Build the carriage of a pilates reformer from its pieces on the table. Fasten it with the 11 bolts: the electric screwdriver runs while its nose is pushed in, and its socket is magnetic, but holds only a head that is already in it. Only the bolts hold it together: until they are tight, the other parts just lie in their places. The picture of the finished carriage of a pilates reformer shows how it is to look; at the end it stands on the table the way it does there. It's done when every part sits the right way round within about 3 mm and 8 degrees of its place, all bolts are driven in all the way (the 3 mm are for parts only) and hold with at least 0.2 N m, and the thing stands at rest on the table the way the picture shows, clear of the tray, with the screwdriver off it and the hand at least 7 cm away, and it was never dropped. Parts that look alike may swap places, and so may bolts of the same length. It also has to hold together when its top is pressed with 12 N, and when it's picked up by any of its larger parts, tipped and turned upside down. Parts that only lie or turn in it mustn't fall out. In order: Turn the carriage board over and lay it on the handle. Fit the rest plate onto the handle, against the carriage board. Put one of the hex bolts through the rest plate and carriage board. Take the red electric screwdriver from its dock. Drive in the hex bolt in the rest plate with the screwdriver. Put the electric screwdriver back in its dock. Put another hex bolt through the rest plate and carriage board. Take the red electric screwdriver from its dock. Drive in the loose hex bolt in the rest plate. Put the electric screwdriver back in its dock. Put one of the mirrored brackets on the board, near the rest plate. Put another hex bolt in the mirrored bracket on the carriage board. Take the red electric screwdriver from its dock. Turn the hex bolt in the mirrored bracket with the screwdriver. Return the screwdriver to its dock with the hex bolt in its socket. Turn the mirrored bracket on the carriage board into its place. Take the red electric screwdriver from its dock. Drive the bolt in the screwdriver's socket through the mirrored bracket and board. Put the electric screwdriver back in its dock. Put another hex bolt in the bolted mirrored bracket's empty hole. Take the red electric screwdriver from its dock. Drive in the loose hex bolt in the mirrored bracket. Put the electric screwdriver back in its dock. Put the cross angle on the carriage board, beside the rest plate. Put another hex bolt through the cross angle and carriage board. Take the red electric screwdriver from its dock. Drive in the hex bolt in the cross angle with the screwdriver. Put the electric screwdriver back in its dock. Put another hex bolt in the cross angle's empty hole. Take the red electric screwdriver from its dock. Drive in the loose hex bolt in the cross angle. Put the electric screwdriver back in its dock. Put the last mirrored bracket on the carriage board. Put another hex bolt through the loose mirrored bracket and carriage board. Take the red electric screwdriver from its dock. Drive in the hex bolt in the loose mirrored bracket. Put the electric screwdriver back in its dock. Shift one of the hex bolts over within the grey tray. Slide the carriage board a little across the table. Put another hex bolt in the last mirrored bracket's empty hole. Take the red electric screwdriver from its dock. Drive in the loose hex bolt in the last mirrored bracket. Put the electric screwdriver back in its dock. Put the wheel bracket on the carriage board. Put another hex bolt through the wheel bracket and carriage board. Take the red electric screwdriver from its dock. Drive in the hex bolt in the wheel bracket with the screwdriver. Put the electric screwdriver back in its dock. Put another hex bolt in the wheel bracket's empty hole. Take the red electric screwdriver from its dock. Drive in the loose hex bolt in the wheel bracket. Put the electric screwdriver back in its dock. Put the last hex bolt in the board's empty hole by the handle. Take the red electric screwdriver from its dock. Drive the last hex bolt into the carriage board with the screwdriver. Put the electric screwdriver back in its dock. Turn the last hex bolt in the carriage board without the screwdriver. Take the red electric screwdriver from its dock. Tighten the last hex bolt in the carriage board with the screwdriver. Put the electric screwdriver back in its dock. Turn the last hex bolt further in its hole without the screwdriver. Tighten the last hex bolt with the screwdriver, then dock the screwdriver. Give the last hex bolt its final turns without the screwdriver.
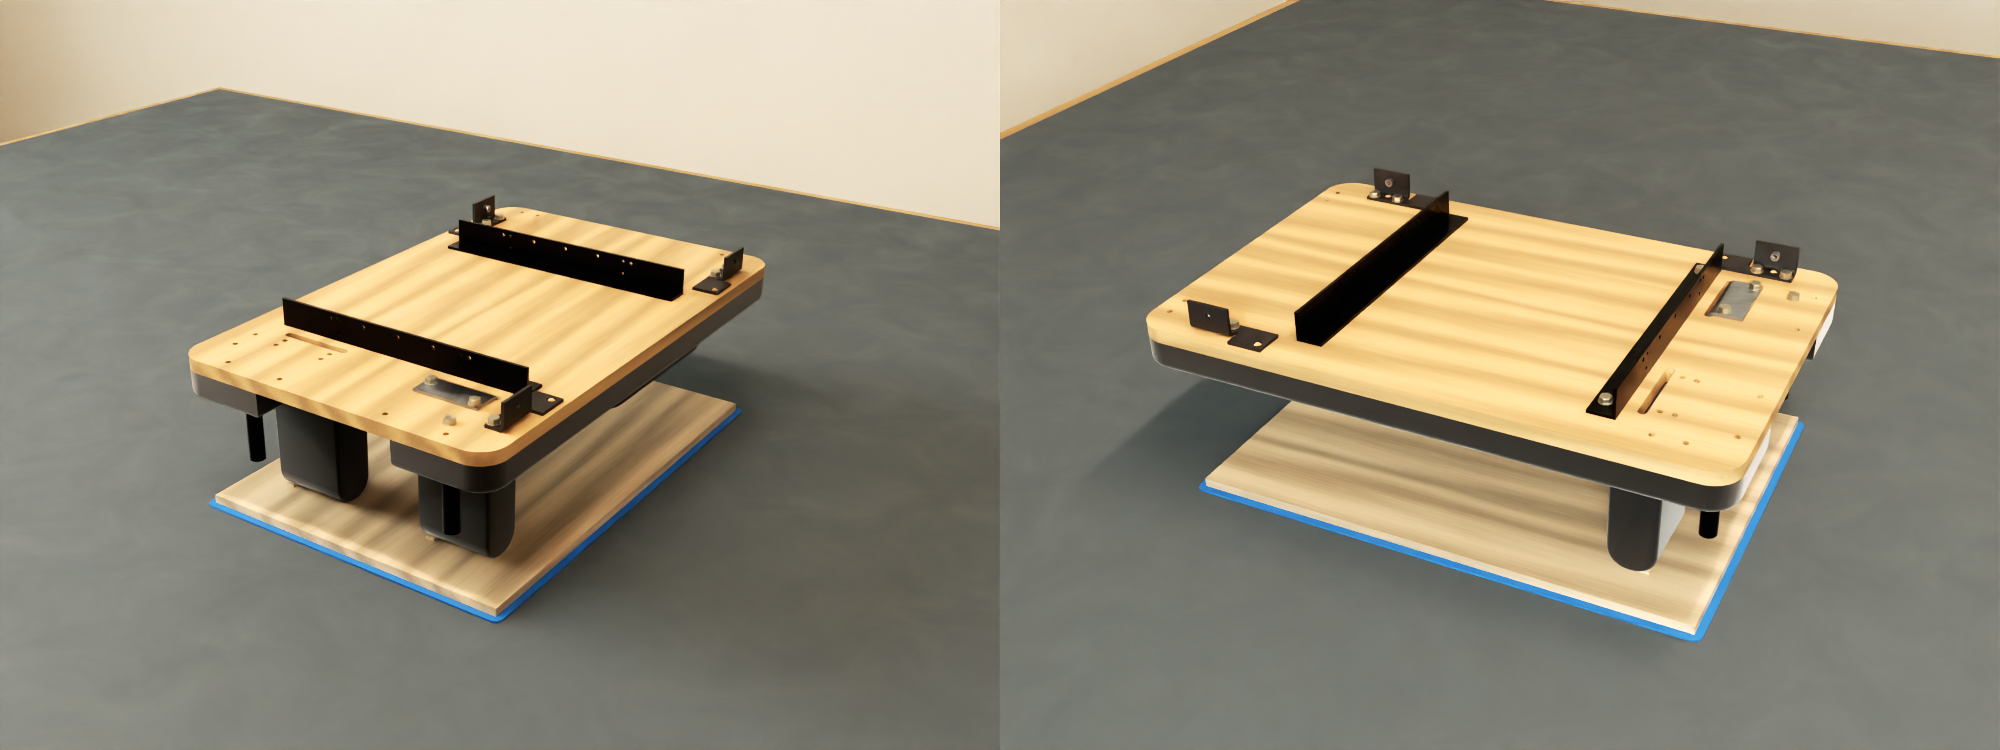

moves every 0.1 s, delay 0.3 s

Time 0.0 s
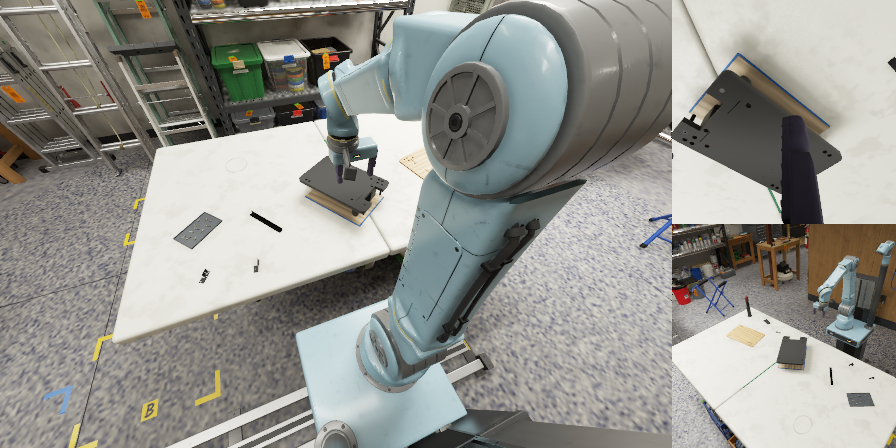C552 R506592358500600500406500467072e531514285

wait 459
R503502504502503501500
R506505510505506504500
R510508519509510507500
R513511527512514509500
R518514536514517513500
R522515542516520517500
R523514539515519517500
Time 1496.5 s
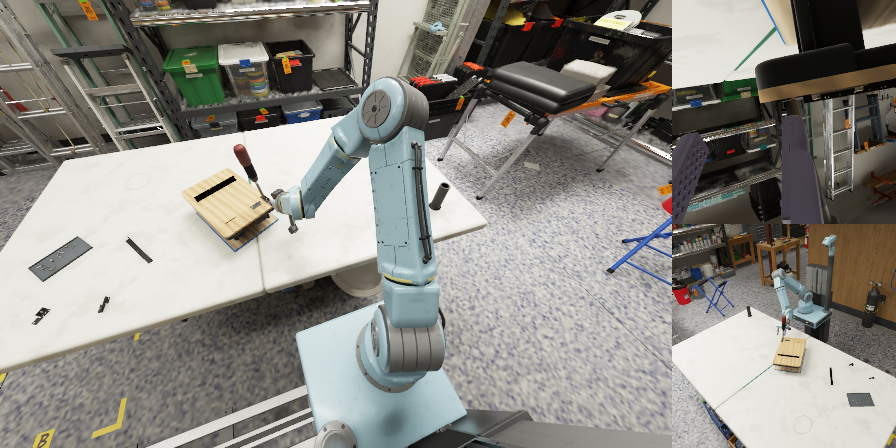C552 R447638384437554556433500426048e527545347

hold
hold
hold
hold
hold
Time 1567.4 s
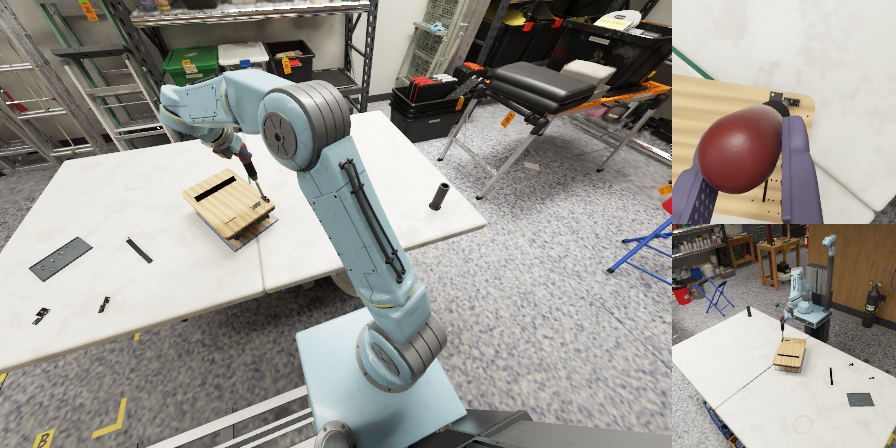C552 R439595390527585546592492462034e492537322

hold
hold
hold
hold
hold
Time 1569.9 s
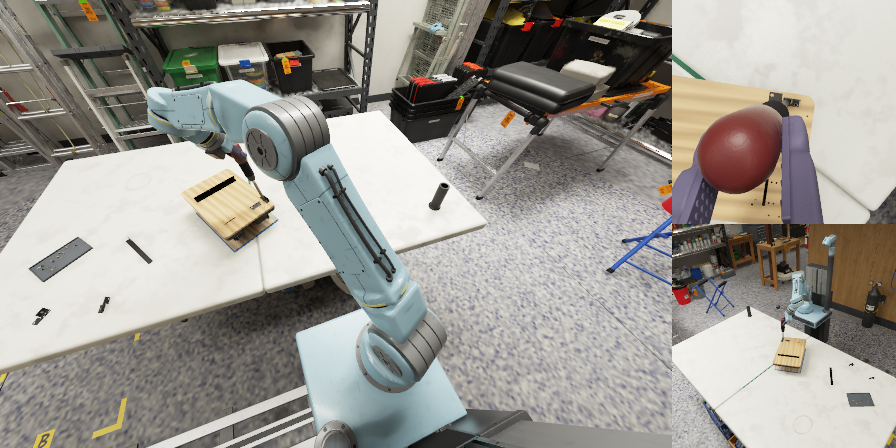C552 R434596391534583544591483462034e484543324

R492509500498499494500
hold
R499508500
hold
hold
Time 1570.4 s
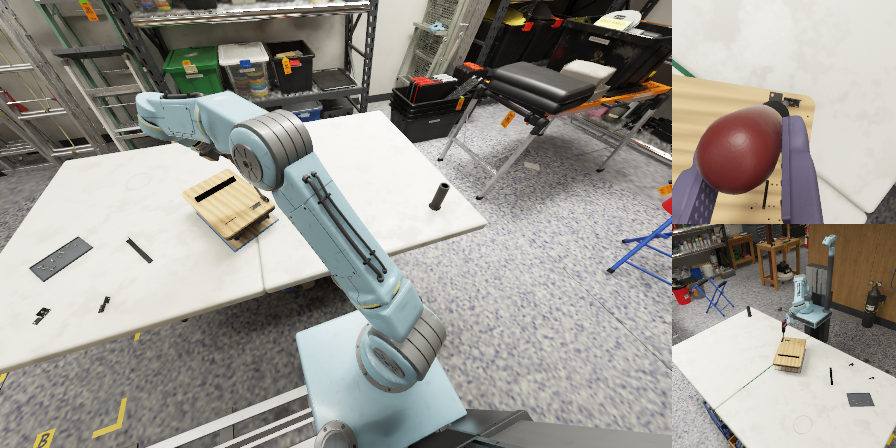C552 R431597391541580544589476462034e478548324

hold
hold
hold
hold
hold
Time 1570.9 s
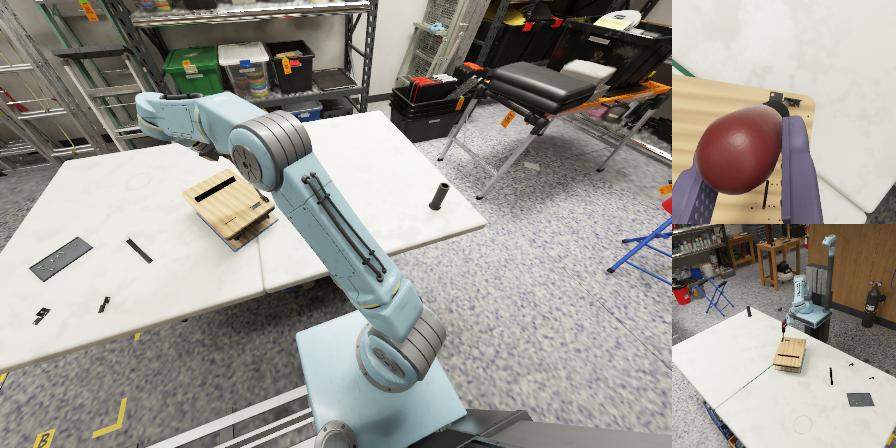C552 R431597391541580544589476462034e477548324

hold
hold
hold
hold
hold
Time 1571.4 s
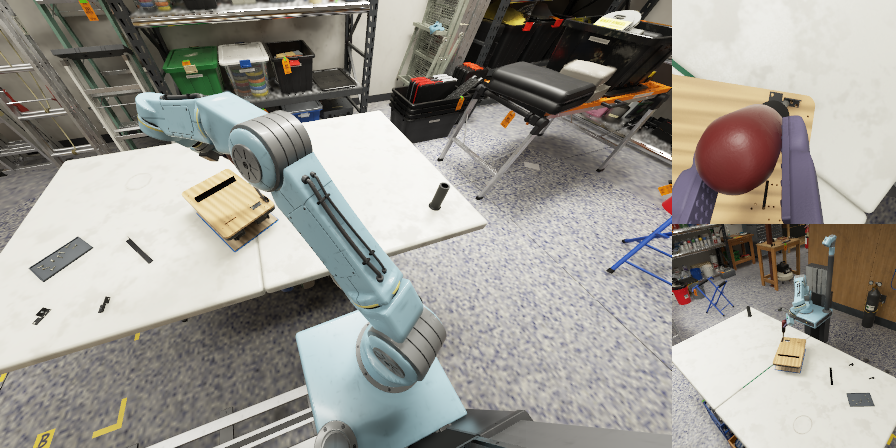C552 R431597391541580544589476462034e477548324

hold
hold
hold
hold
hold
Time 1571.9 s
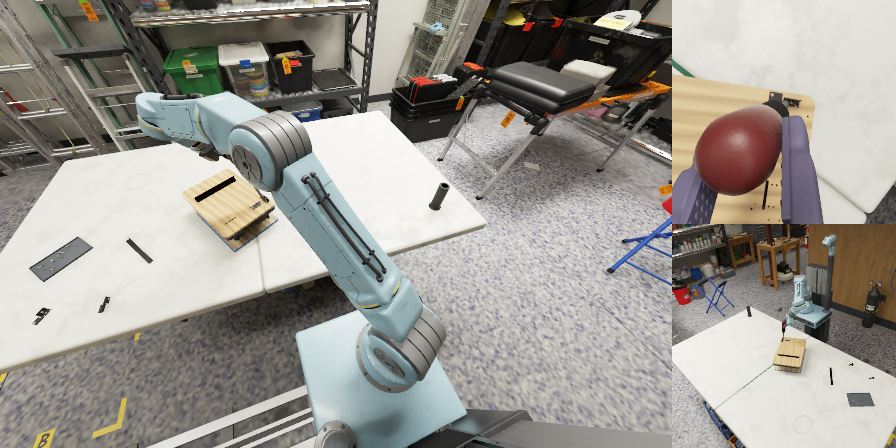C552 R431597391541580544589476462034e477548324

hold
R500507500
R499506500
hold
hold
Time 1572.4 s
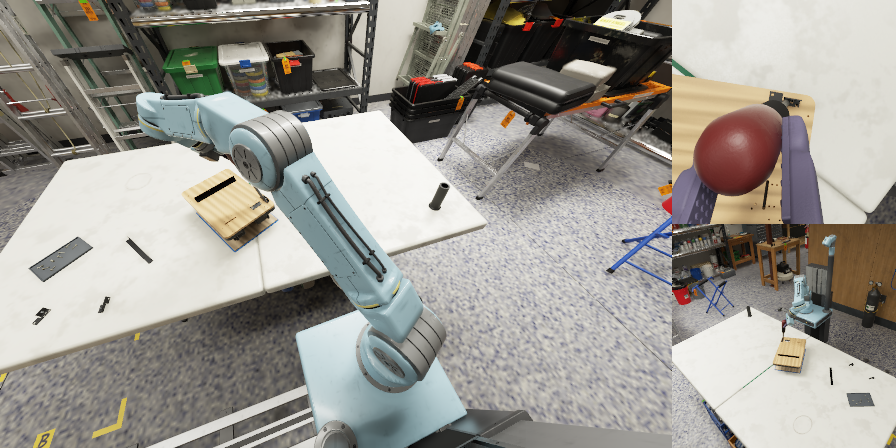C552 R431597391541580544589476462034e477548324

hold
hold
hold
hold
hold
hold
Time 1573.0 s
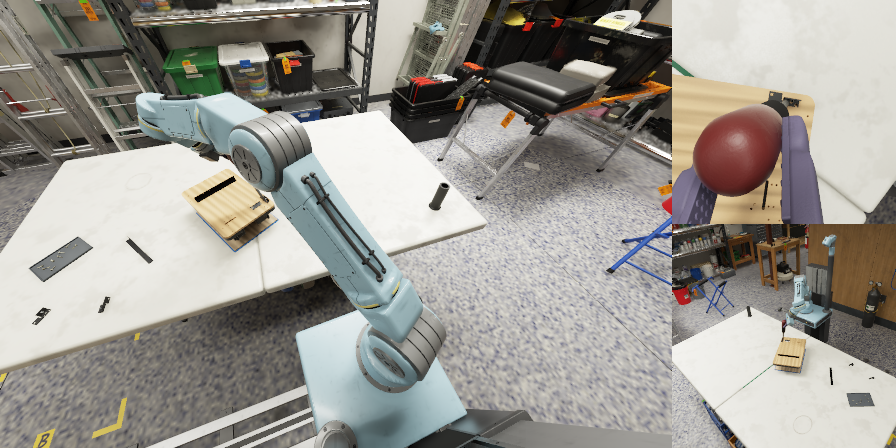C552 R431597391541580544589475462034e477548324

hold
hold
hold
hold
hold
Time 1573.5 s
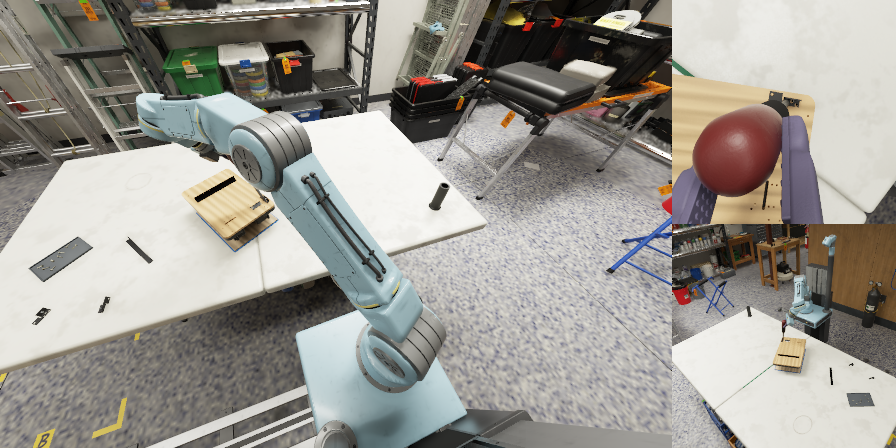C552 R431598391541580544589475462034e477548324

hold
hold
hold
hold
hold
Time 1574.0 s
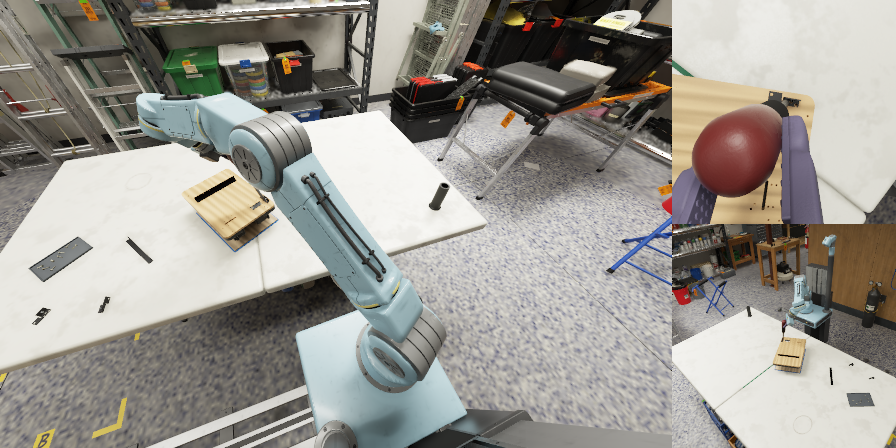C552 R431598391541580543589475462034e477548324

hold
hold
hold
hold
hold
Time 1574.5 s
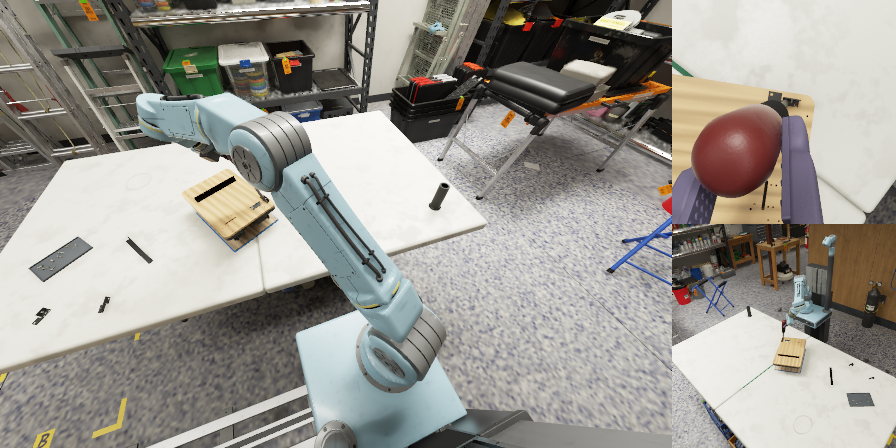C552 R431598391541580543589475462034e477548324

hold
hold
hold
hold
R500504500499500499500
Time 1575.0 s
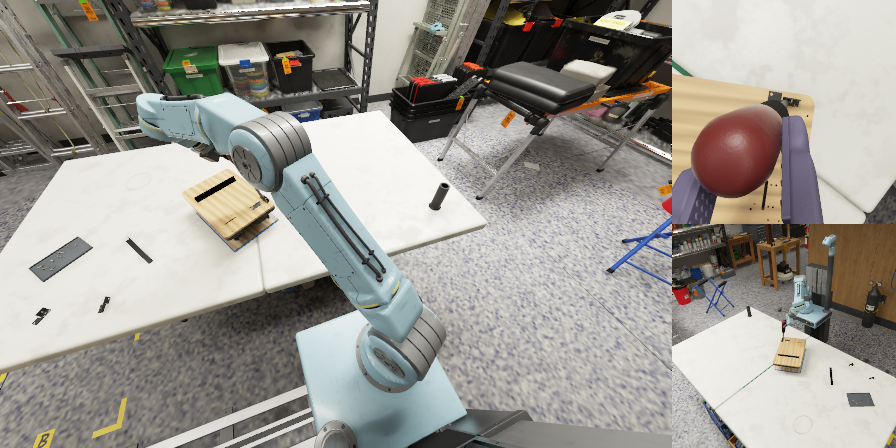C552 R431598391541580543589475462034e477548324

R504502499500500502500
R507500499500499504500e515489502
R509497499500500505500
R510496500500500506500
R510496499500500506500
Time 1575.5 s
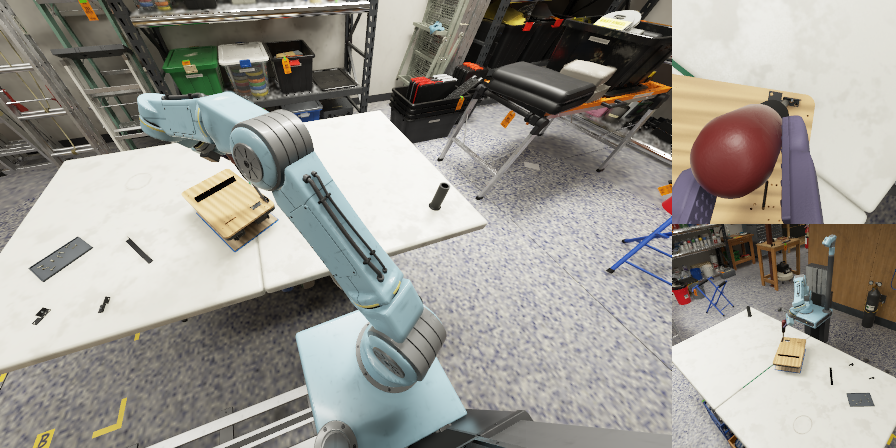C552 R432598391540581544590477462034e479547324

R509496499500501505500
R507496499500501505500
R506497499500500503500
R504497499500500503500
R504496499
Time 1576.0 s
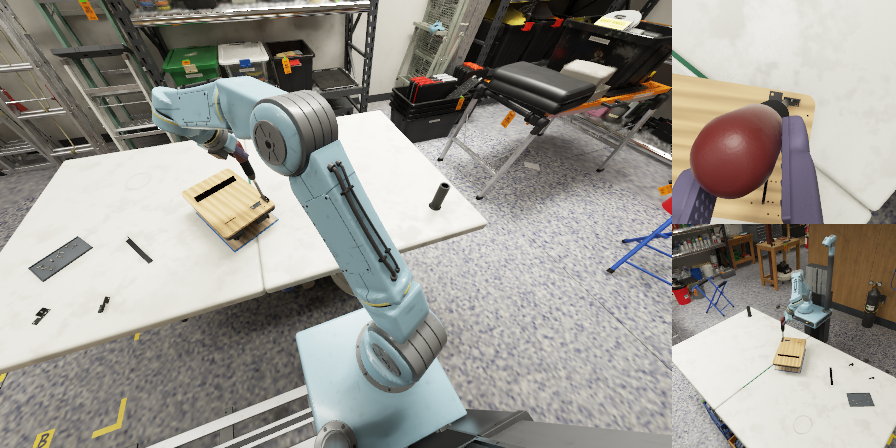C552 R437596391530584544592487462034e488540324

hold
hold
hold
hold
hold
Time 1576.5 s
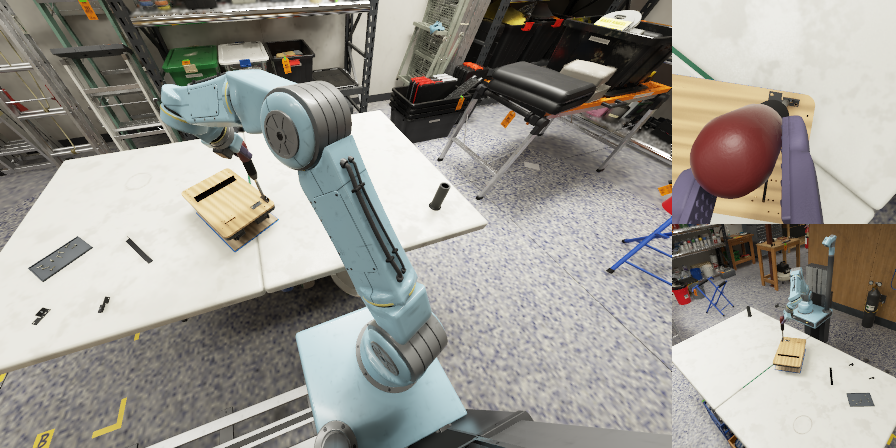C552 R439596390527585545592491462034e492537323

hold
hold
hold
hold
hold
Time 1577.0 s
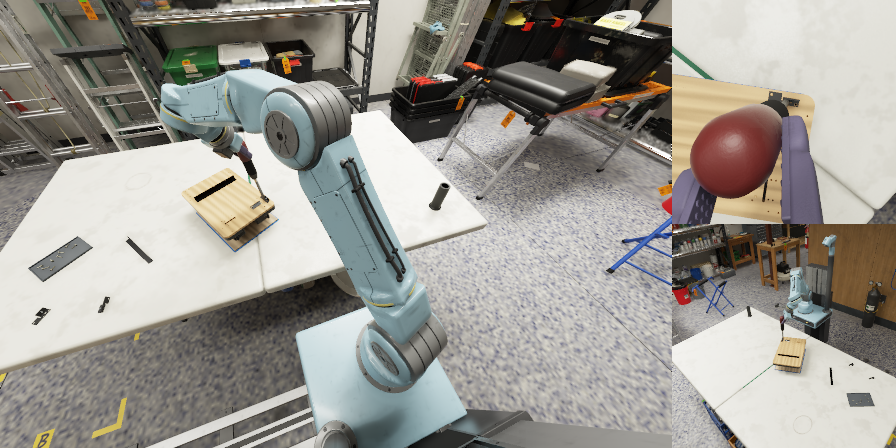C552 R439596390527585545592491462034e492538323

hold
hold
hold
R500498499500500500500
hold
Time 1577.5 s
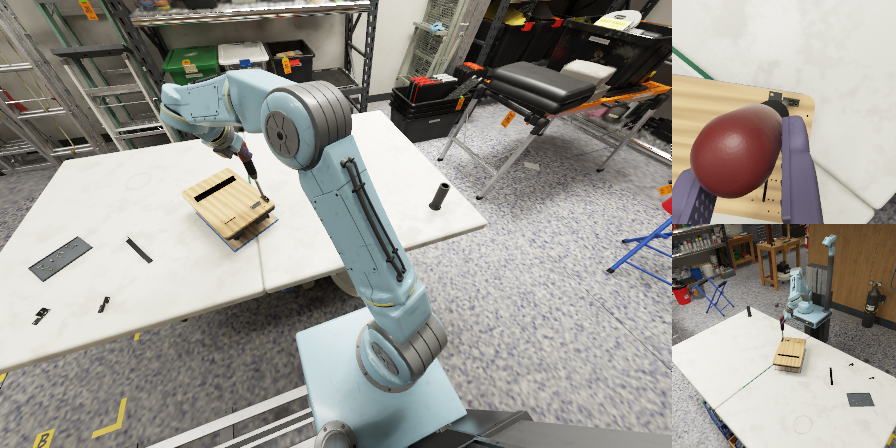C552 R439596390527585545592491462034e492537323

hold
hold
hold
hold
hold
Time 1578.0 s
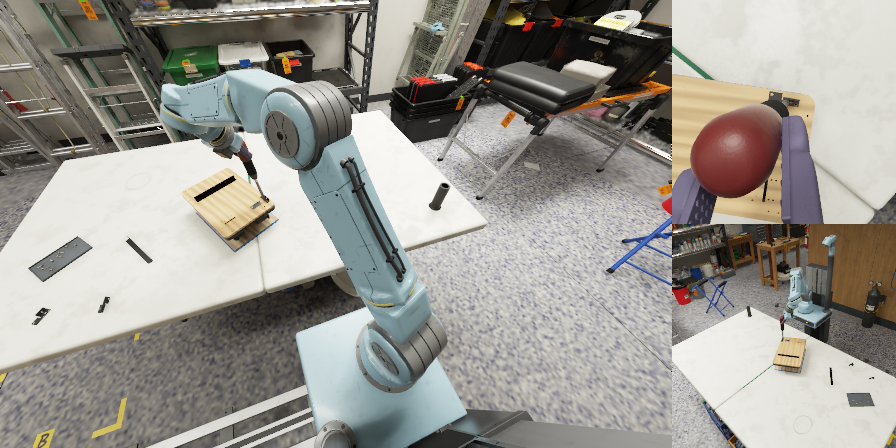C552 R439596390527585545592491462034e492537323

hold
hold
hold
R500499500
R500498499
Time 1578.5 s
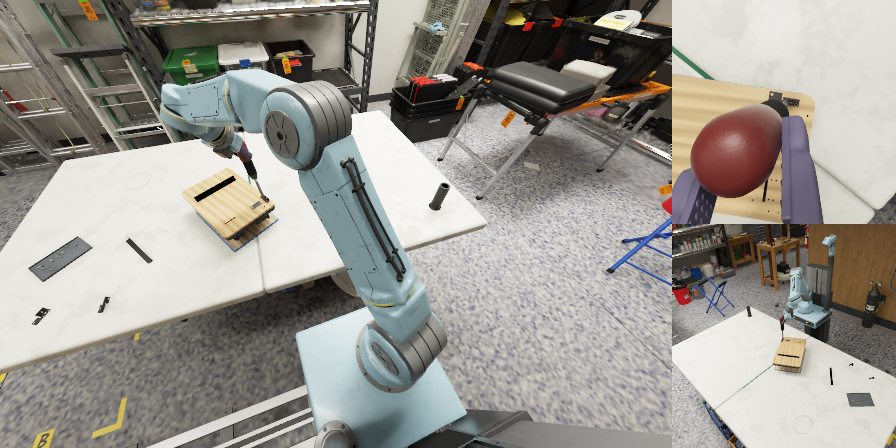C552 R439596390526585545592491462034e492537323

hold
hold
hold
hold
hold
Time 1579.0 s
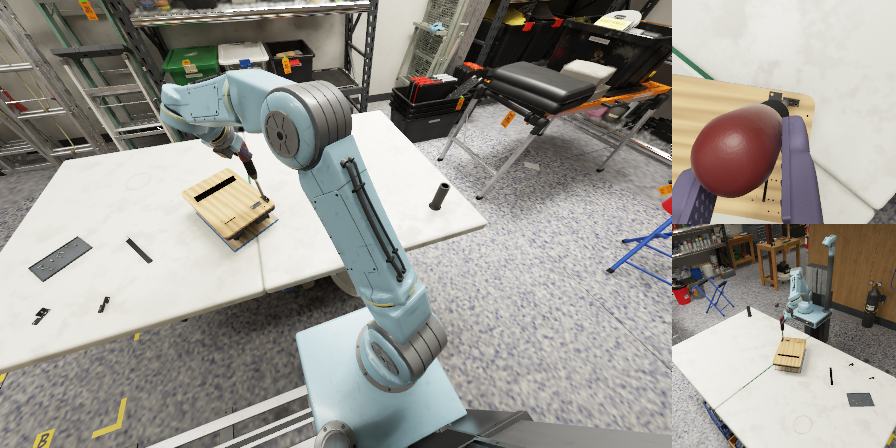C552 R439596390526585545592491462034e492537323

hold
hold
hold
hold
hold
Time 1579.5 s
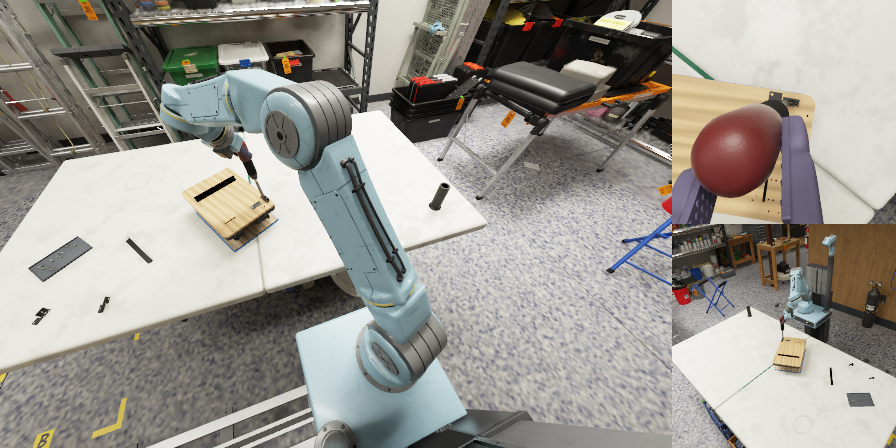C552 R439596390527585545592491462034e492537323

R500499500
hold
hold
R500499499
hold
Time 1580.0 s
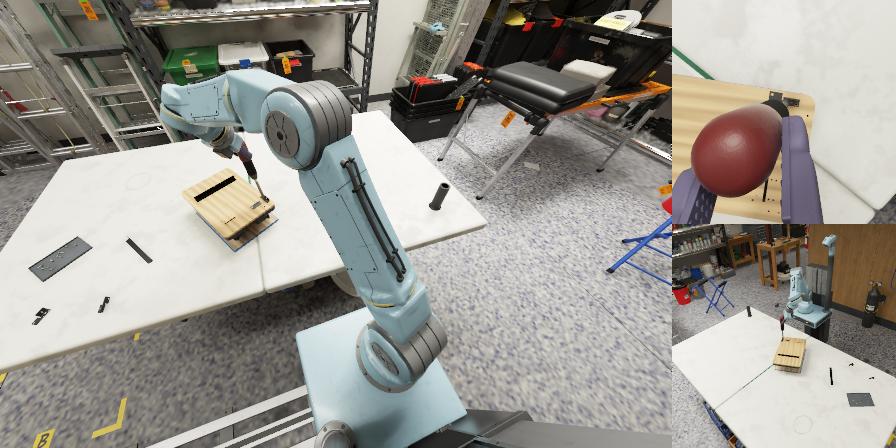C552 R439596390526585545592491462034e492537323

hold
hold
hold
hold
hold
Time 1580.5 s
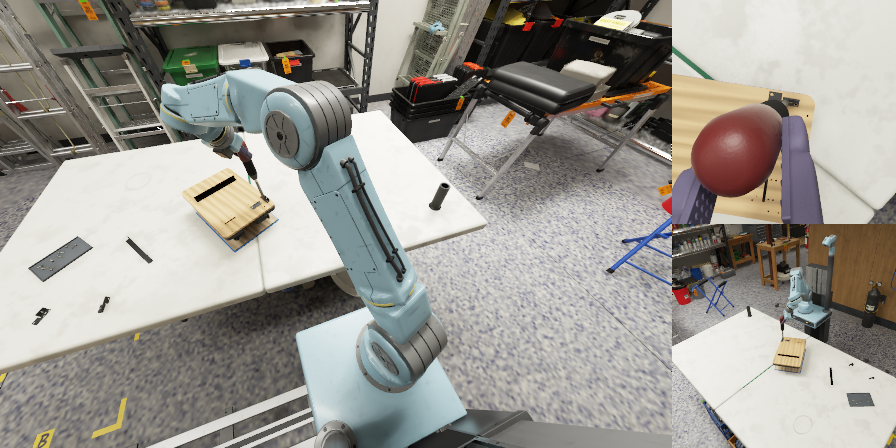C552 R439596390527585545592491462034e492537323

hold
hold
hold
hold
hold
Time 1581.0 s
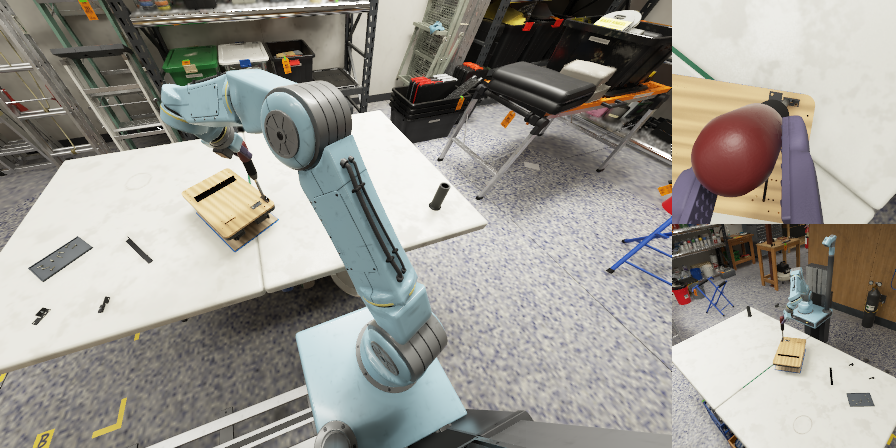C552 R439596390527585545592491462034e492537323

hold
R500500500
R501502500
hold
R500502500500500500515
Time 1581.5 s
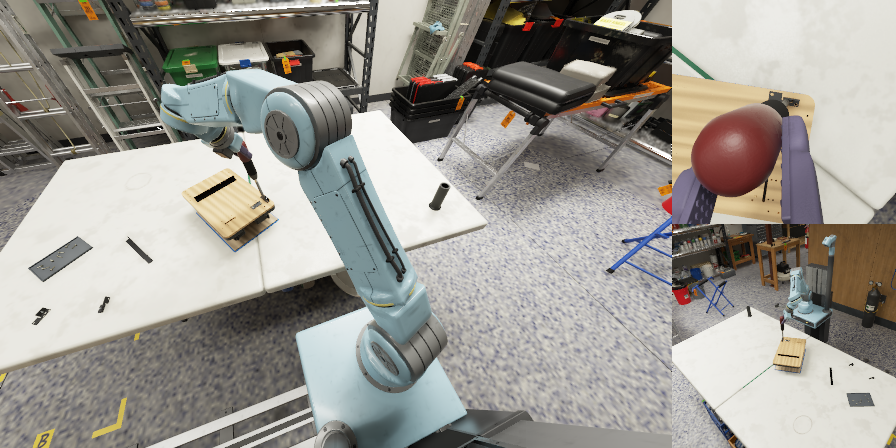C552 R439596390527585545592491462034e492537323

R500501500500500500508
R500501500
hold
hold
hold
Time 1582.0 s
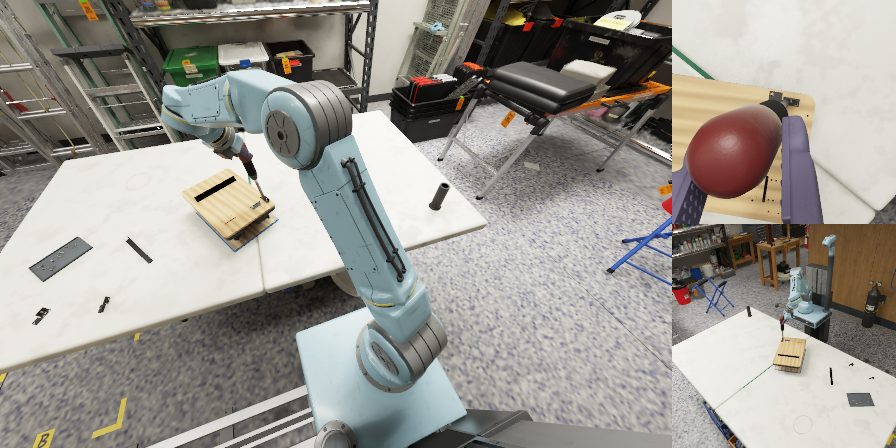C552 R439596390526585545592492462047e492537323

R501500500
hold
R501500499
R501500499
hold
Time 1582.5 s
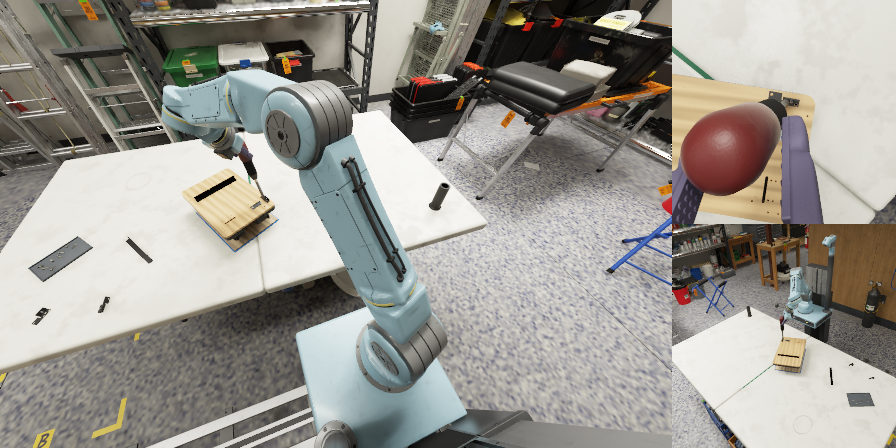C552 R439596390526585545592492462042e492537323

hold
hold
hold
hold
hold
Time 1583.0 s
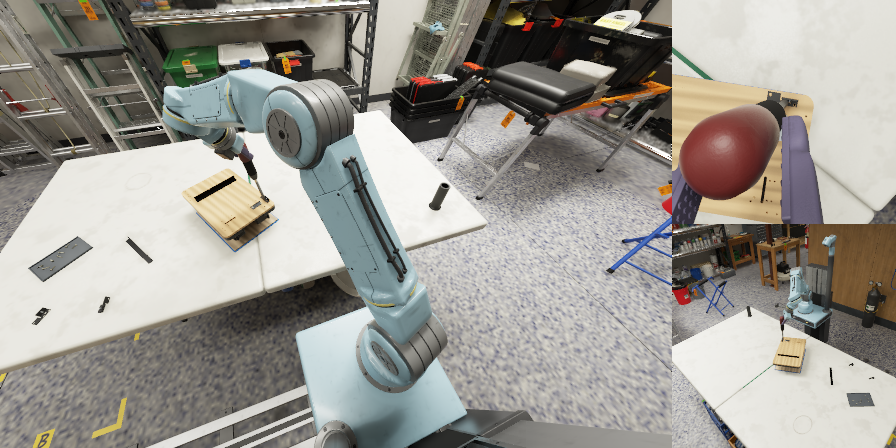C552 R440596390526585545592492462042e493537323

hold
hold
hold
hold
hold
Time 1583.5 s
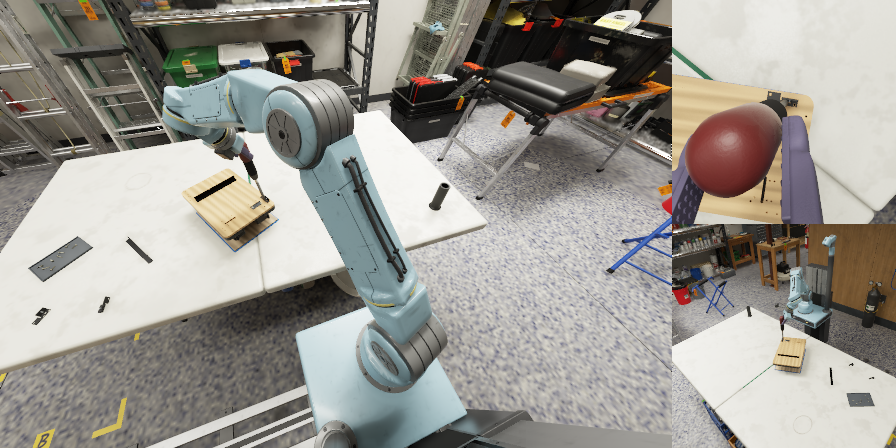C552 R440596390526585545592492462042e493537323

hold
hold
hold
hold
hold
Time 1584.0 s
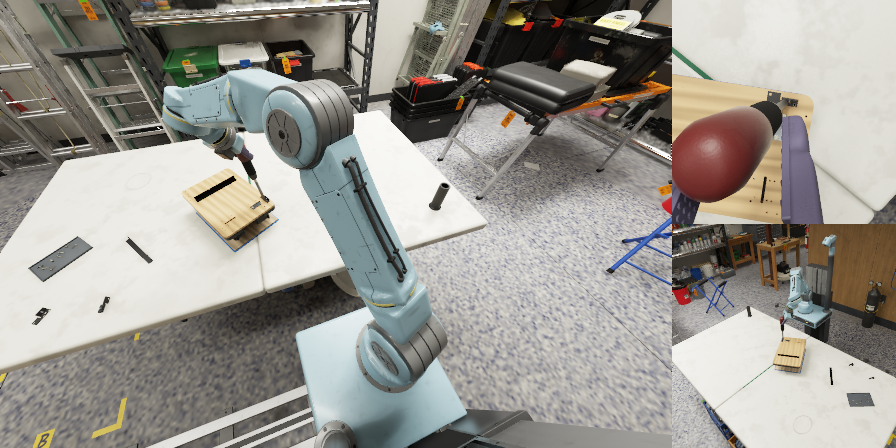C552 R440596390526585545592492462042e493537323

hold
hold
hold
hold
hold
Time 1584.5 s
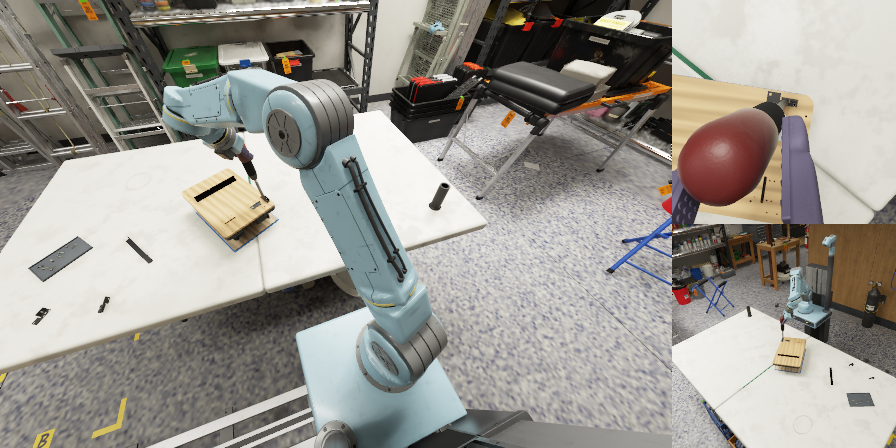C552 R440596390526585545592492462042e493537323

hold
hold
hold
hold
hold
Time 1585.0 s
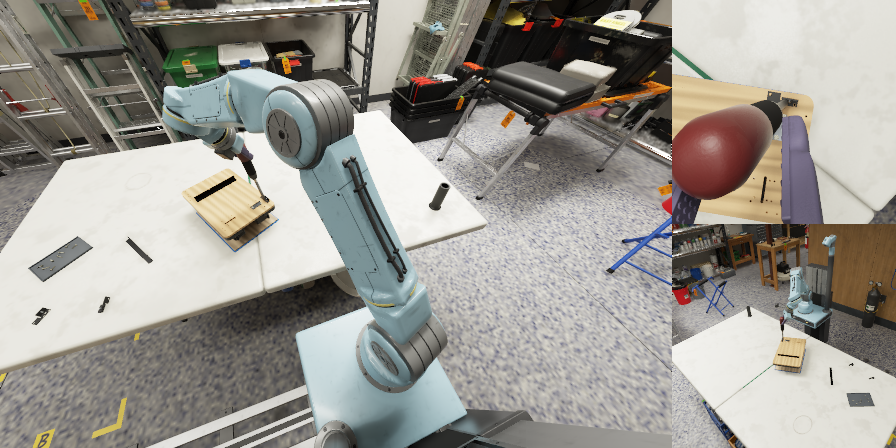C552 R440596390526585545592492462042e493537323

hold
hold
hold
hold
hold
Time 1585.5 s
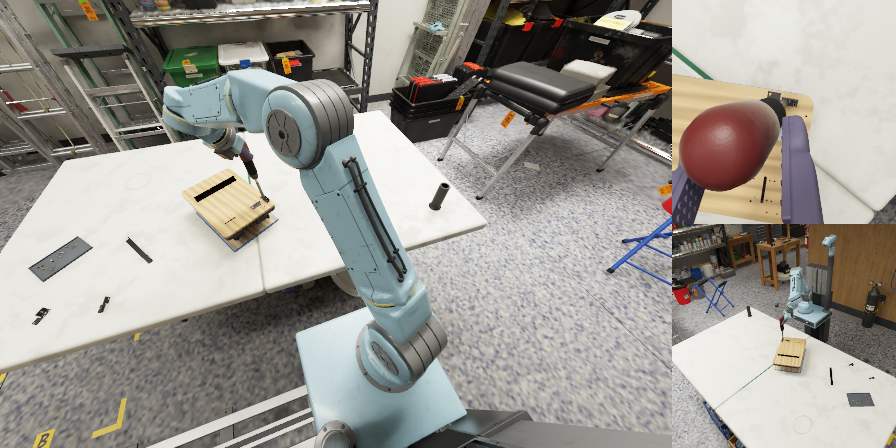C552 R440596390526585545592492462042e493537323

hold
hold
hold
hold
hold
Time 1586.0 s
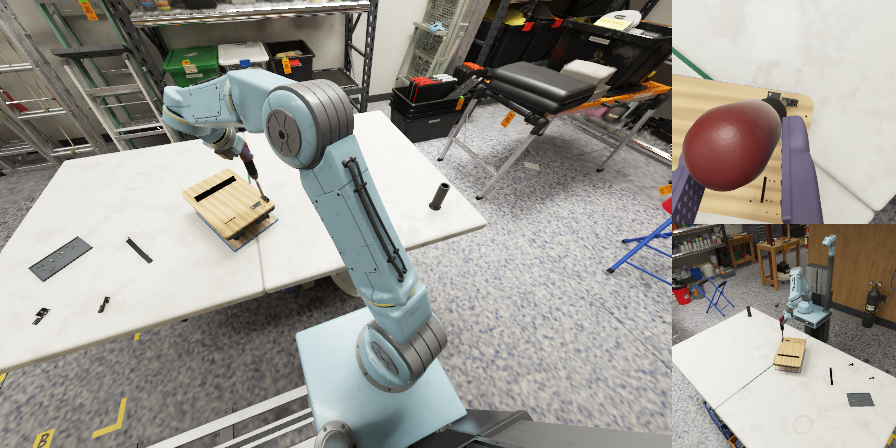C552 R440596390526585545592492462042e493537323

hold
hold
hold
hold
hold
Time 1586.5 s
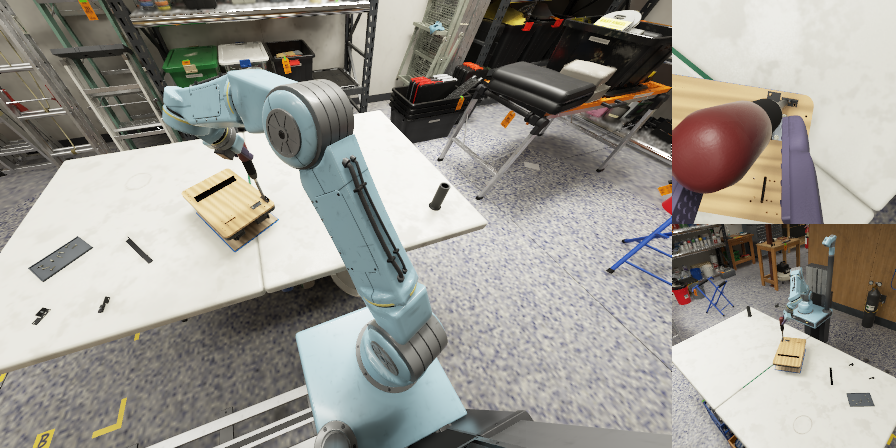C552 R440596390526585545592492462042e493537323

hold
hold
hold
hold
hold
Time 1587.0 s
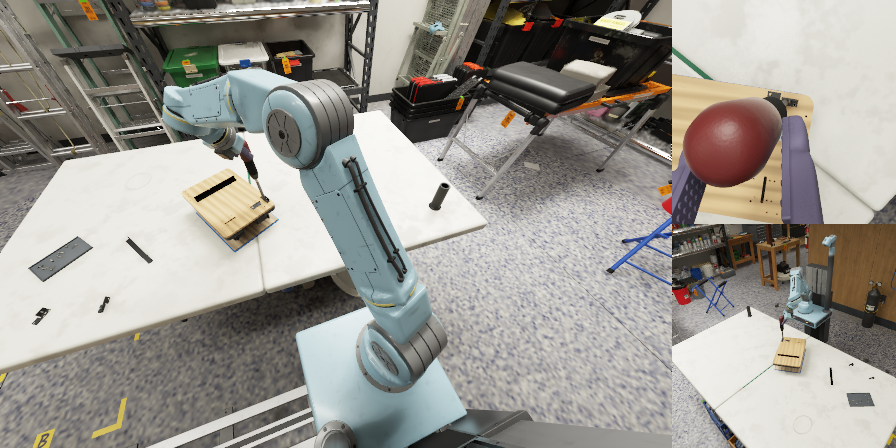C552 R440596390526585545592492462042e493537323

hold
hold
hold
hold
hold
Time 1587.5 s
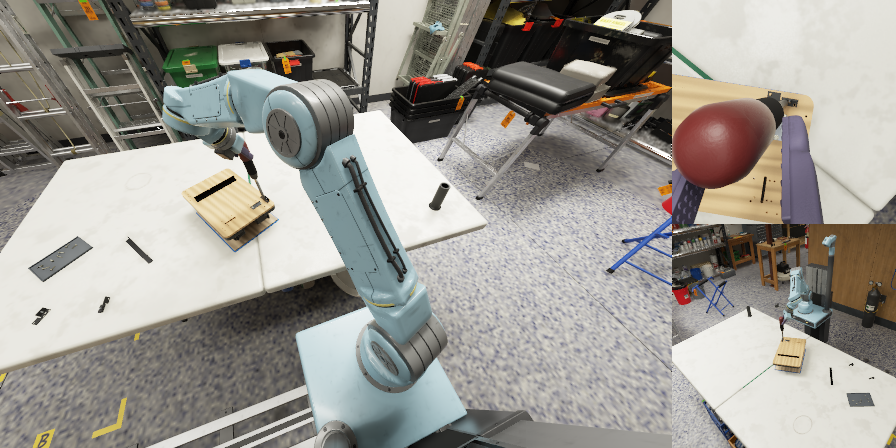C552 R440596390526585545592492462042e493537323

hold
hold
hold
R500499501
R500498502498500500500
